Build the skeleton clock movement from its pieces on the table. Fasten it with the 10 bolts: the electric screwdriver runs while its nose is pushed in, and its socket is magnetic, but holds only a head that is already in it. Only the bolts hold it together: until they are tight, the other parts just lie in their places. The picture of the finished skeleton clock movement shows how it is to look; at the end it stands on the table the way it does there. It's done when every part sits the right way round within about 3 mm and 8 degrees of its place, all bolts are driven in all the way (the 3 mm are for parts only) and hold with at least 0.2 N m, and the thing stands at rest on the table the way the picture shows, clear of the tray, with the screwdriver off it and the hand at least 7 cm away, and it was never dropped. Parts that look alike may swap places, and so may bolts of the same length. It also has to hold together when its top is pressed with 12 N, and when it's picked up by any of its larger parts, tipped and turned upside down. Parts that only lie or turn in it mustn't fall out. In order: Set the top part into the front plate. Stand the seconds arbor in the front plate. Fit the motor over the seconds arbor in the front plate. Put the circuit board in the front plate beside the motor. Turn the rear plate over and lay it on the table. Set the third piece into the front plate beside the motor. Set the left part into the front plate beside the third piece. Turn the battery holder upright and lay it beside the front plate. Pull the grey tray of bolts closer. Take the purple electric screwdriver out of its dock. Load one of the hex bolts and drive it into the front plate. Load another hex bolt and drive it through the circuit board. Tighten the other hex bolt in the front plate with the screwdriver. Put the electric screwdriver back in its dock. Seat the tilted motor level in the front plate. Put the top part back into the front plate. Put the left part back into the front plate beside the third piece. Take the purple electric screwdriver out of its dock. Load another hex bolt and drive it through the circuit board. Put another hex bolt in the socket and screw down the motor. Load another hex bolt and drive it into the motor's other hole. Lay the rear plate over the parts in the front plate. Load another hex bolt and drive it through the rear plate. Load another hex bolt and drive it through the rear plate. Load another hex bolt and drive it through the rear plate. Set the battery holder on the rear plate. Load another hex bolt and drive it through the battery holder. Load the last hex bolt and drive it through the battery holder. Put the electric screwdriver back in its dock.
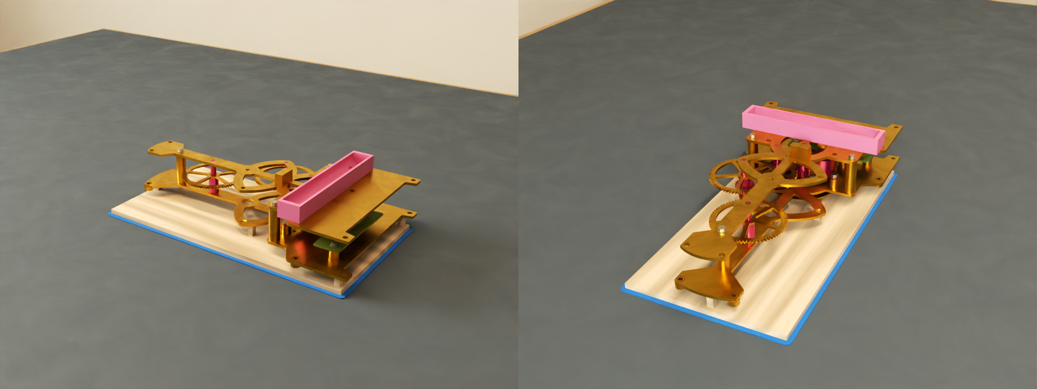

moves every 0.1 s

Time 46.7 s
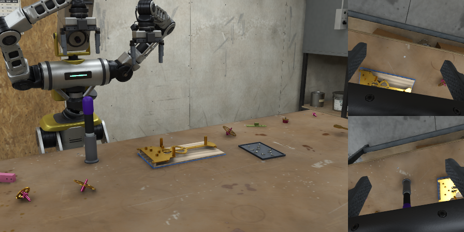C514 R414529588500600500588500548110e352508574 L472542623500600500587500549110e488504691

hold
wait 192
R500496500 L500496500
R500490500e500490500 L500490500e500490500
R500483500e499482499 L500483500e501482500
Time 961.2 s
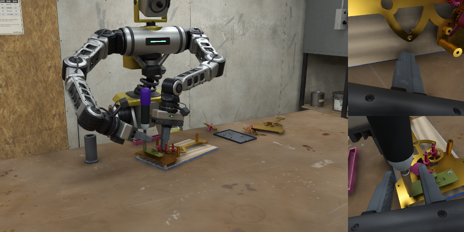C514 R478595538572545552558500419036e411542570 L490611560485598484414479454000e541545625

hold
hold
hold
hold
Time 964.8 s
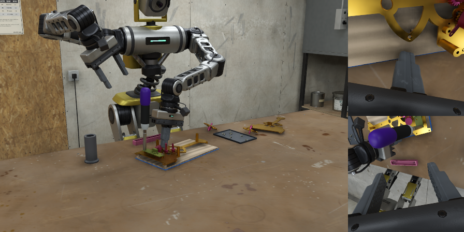C514 R456545533538588527431547445062e392504576 L490611560485598484414479454000e541544625

R515496501503524516500
R516496501503525515500
R516496502503525515500
R516498502502525514500e519482499
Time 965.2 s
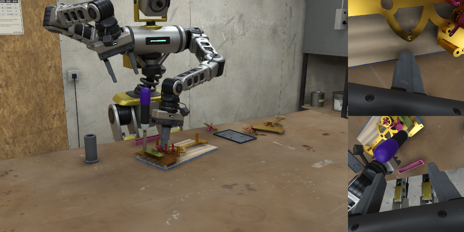C514 R463543535526595519407530478062e398498575 L490611560485598484414479454000e541544625

R517500501500526513500
R517502500499526512500
R516504500498526512500
R515505499497527511500
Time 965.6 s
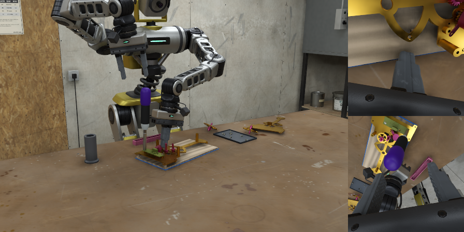C514 R470543535513599510402511515062e407491575 L490611560485598484414479454000e541545625

R514505499496526511500
R512505499497523510500
R511503499497519508500e517498498
R508502499498515506500
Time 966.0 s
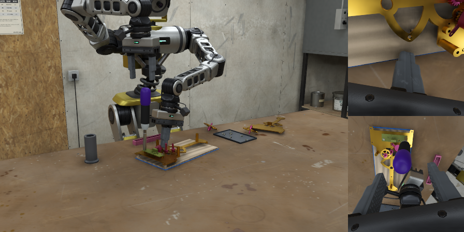C514 R476545536500600503412499548062e416488574 L490611560485598484414479454000e541545625

R505502499499510504500
R503502499499505502500
R501502499
hold
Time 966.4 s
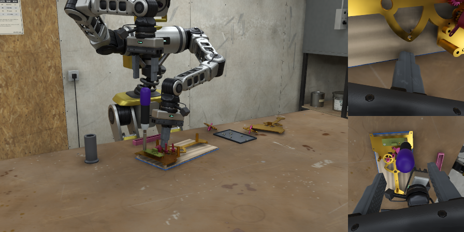C514 R477545536497600501417497556062e418487574 L490611560485598484414479454000e541545625

hold
hold
hold
hold
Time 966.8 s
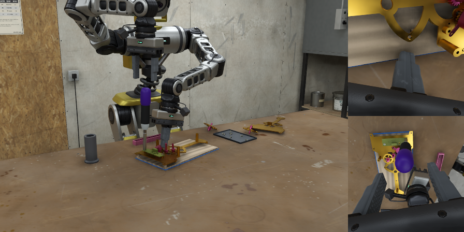C514 R477545536497600501417497556062e418487574 L490611560485598484414479454000e541545625

hold
hold
hold
hold
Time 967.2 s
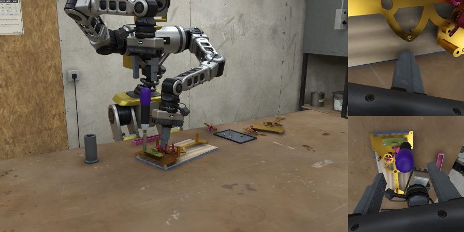C514 R477545536497600501417497556062e418487574 L490611560485598484414479454000e541545625

hold
hold
hold
R501508498501501500490
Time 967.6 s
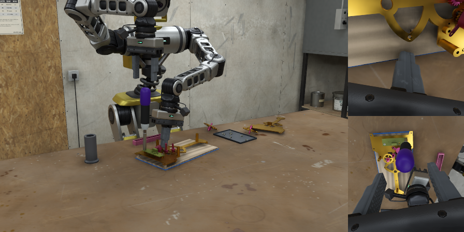C514 R477545536497600501417497556062e418487574 L490611560485598484414479454000e541545625

R501519497
R501528497501500500500
R500531498
R499530499
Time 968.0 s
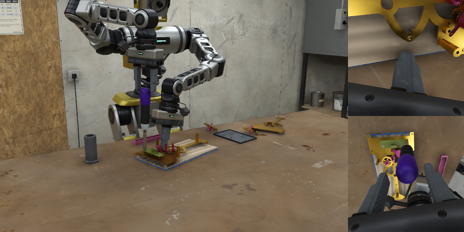C514 R477555535497600502418496556052e419492572 L490611560485598484414479454000e541545625

R499529499
R499525499e498514495
R499518499
R500510499
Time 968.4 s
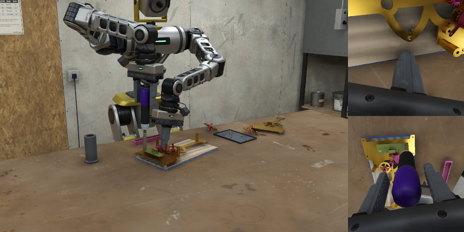C514 R477565535497600502418496556052e418497570 L490611560485598484414479454000e541545625

Re499504498
hold
hold
hold
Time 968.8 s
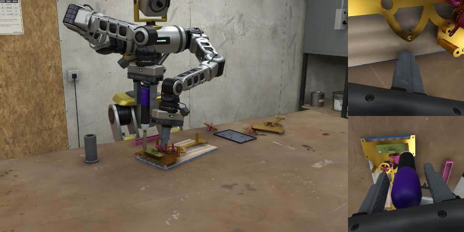C514 R477566535497600502418496556052e417498570 L490611560485598484414479454000e541544625

R501501499500500500460
R500501499500500500460
R500501499500500500460
R500501498500500500490
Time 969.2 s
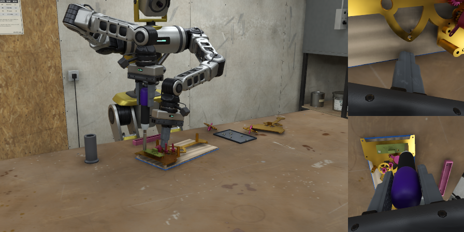C514 R477566536497600502418496556035e417498570 L490611560485598484414479454000e541544625

R501501498500500500490
R501501498500500500490
hold
hold
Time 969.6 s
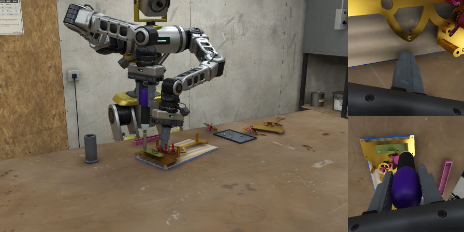C514 R477566535496600503418495556034e418498570 L490611560485598484414479454000e541544625

hold
hold
R501500499
hold
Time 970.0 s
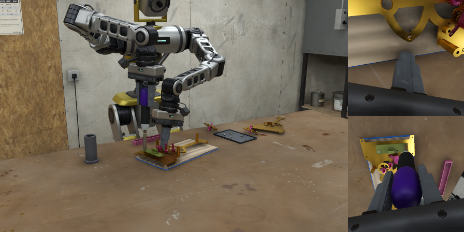C514 R477566536496600503418495556034e418498570 L490611560485598484414479454000e541544625

hold
hold
hold
hold
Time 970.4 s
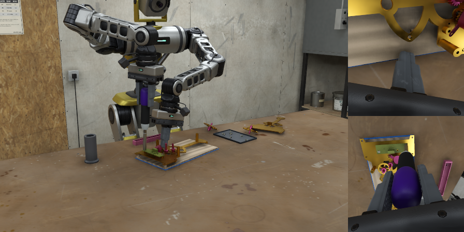C514 R477566536496600502418495556034e418498570 L490611560485598484414479454000e541544625

hold
hold
hold
hold
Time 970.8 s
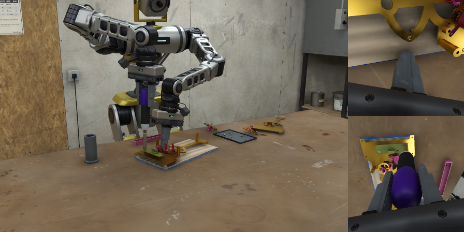C514 R477566535496600503418495556034e418498570 L490611560485598484414479454000e541544625

hold
hold
hold
hold
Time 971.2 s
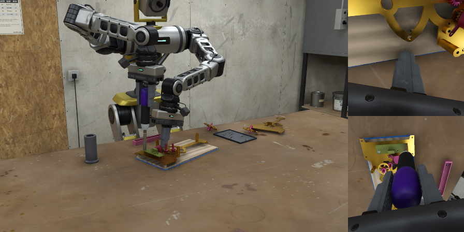C514 R477566536496600503418495556034e418498570 L490611560485598484414479454000e541544625

hold
hold
hold
hold
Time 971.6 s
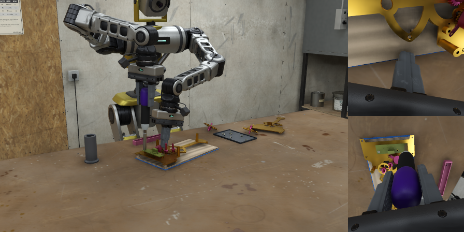C514 R477566536496600503418495556034e418498570 L490611560485598484414479454000e541544625

hold
hold
hold
hold
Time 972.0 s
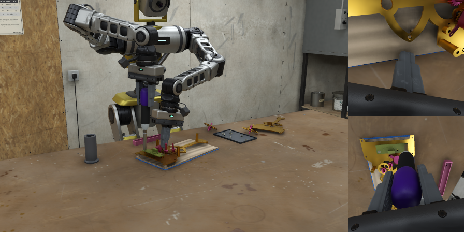C514 R477566536496600502418495556034e418498570 L490611560485598484414479454000e541544625

hold
hold
hold
hold
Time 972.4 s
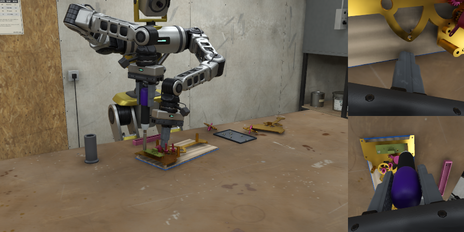C514 R477566536496600502418495556034e418498570 L490611560485598484414479454000e541544625

hold
hold
hold
hold
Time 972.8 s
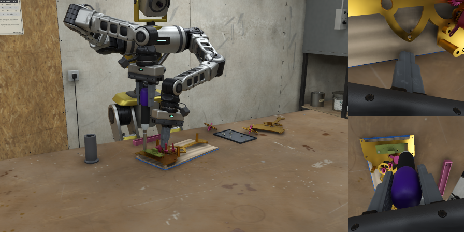C514 R477566536496600503418495556034e418498570 L490611560485598484414479454000e541544625

hold
hold
hold
hold
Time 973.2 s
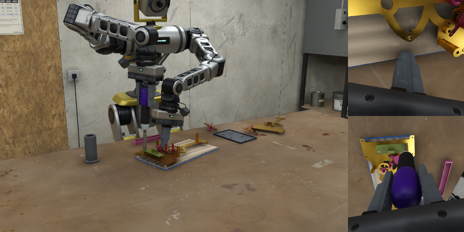C514 R477566536496600502418495556034e418498570 L490611560485598484414479454000e541544625

hold
hold
hold
hold
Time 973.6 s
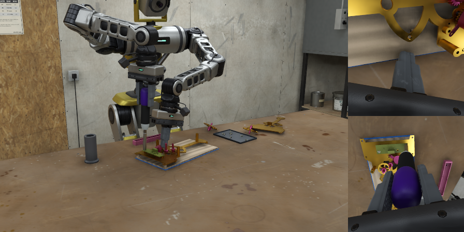C514 R477566536496600502418495556034e418498570 L490611560485598484414479454000e541544625

hold
hold
hold
hold
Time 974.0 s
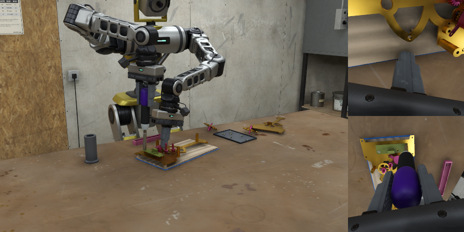C514 R477566536496600502418495556034e418498570 L490611560485598484414479454000e541544625

hold
hold
hold
hold
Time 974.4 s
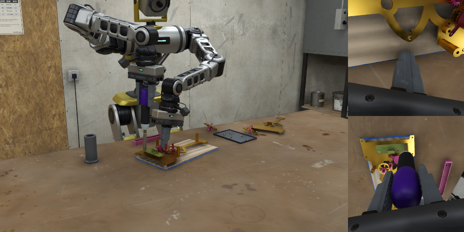C514 R477566535496600502418495556034e418498570 L490611560485598484414479454000e541544625

hold
L502514502
L502516502
L503517502
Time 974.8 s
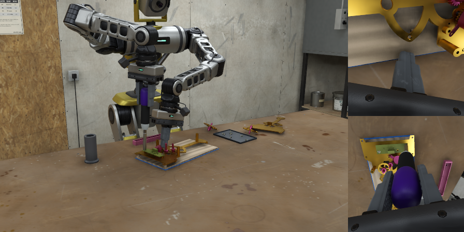C514 R477566536496600502418495556034e418498570 L490611560485598484414479454000e541544625

L503519502
hold
hold
hold
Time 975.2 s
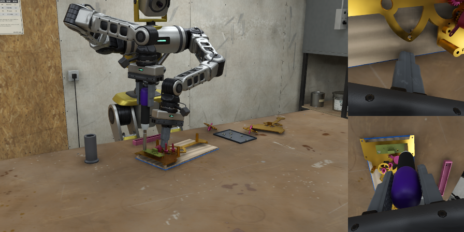C514 R477566536496600502418495556034e418498570 L490611560485598484414479454000e541545625

hold
hold
hold
hold
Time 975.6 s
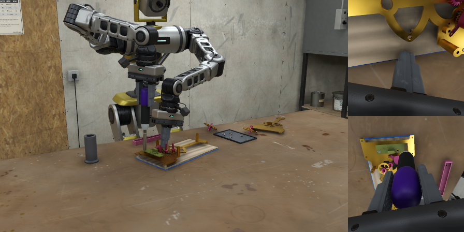C514 R477566536496600502418495557034e418498570 L490611560485598484414479454000e541545625

hold
hold
hold
R501501497
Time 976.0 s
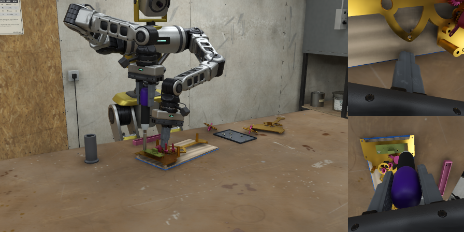C514 R477566536496600502418495556034e418498570 L490611560485598484414479454000e541545625

R503501496502500500500
R504501494503500502500
R505501493503500502500
R505501493504500502500
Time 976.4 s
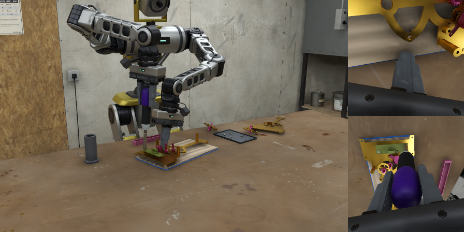C514 R478566535493600505418492556034e421498569 L490611560485598483414479454000e541545625

R505501492505500503500
R505501491505501503500
R504501491505501502500
R503501491505501502500
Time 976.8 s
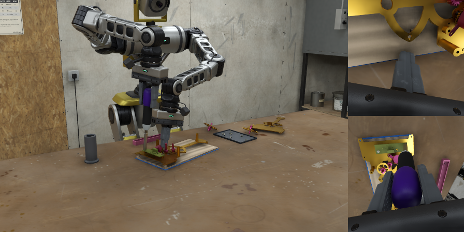C514 R479566534490599508418488556035e426500569 L490611560485597483414479454000e541545625

R503501491504501502500
R502501493
R501501496501500502490
R502501496501500502490
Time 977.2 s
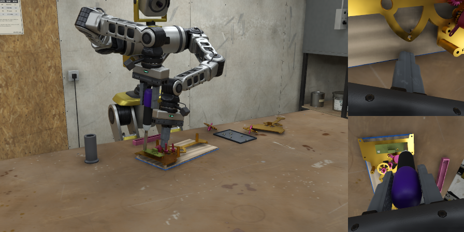C514 R480566533490599511418485556035e428501569 L490611560485598483414479454000e541545625

R501501496501500502490
R501501496501500501490
hold
hold
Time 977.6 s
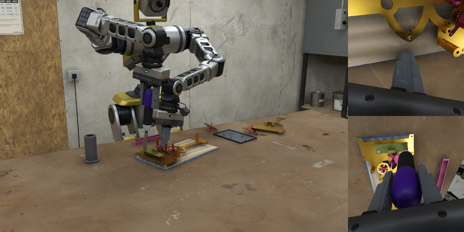C514 R480566533489599511418485555035e429501569 L490611560485598483414479454000e541545625

hold
hold
hold
hold
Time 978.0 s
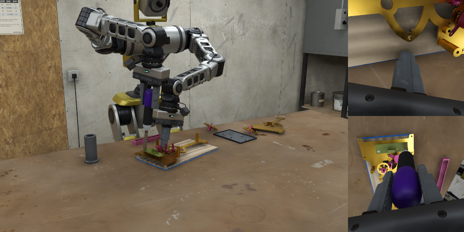C514 R480566533490599511418485555034e429501569 L490611560485598483414479454000e541545625

R501502496
R501501496
hold
hold
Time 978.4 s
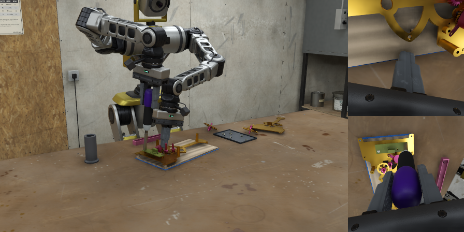C514 R480566533489599511418485555035e429501569 L490611560485598483414479454000e541545625

hold
hold
hold
hold
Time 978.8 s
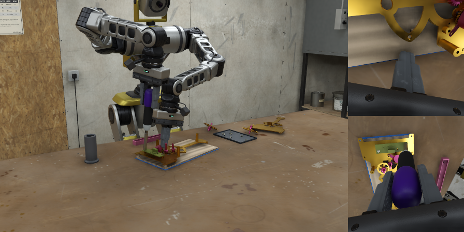C514 R480566533490599511418485555034e429501569 L490611560485598483414479454000e541545625

hold
R501503496
R501502496
hold
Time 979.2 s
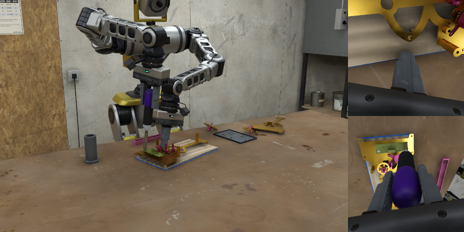C514 R480566533489599511418485555034e429501569 L490611560485598483414479454000e541545625

hold
hold
R501502496501500502500
R503503495502500503500
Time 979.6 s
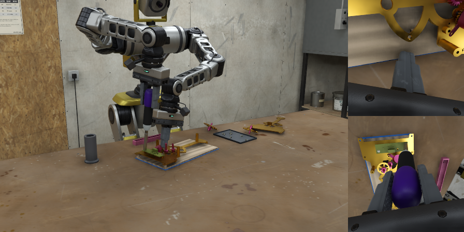C514 R480566532489599512418485555035e429501569 L490611560485598483414479454000e541545625

R504503494502500504500
hold
R503503495501500503500
R503503495501500503500
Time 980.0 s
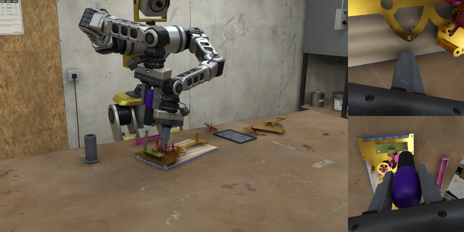C514 R480566532487598513418482555035e432502568 L490611560486598483414479454000e541545625

R503503494502500503500
R502503495
hold
hold
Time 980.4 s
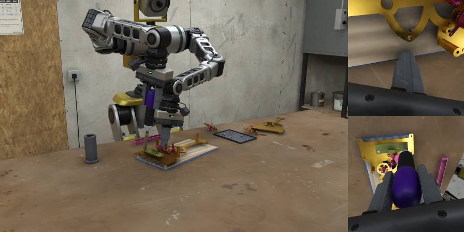C514 R481566532486598514419480555034e434502568 L490611560485598483414479454000e541545625

hold
hold
hold
hold
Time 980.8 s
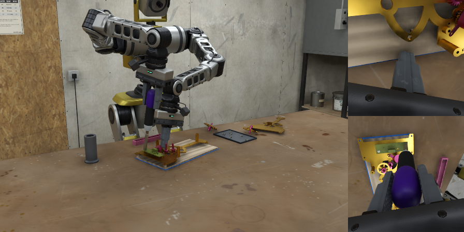C514 R481566532486598514419480555034e434502568 L490611560485598483414479454000e541545625

hold
hold
hold
hold
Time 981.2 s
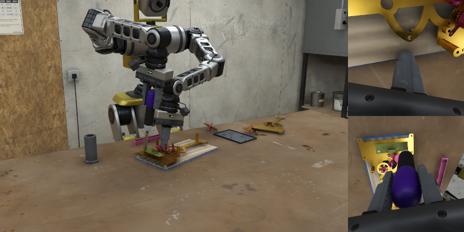C514 R481566532486598514419481555034e434502569 L490611560485598483414479454000e541545625

hold
hold
hold
hold
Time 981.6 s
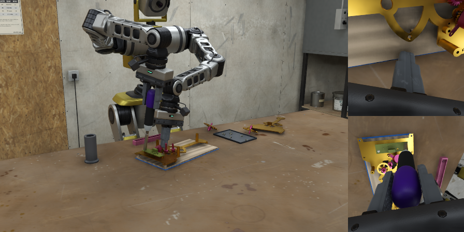C514 R481566532486598514419481555034e434502569 L490611560485598483414479454000e541545625

hold
hold
hold
hold
